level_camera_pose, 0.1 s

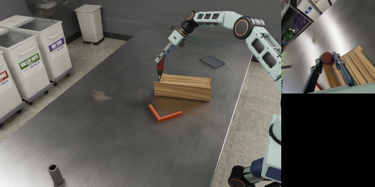R 71 671 1231, -64 76 -6, 43 43 79, 36. Base. Camera 859, -4 59 80, 100 6 0
R518668558436576494543543579036 B500500500

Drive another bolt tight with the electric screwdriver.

R517666557436577495544542580000
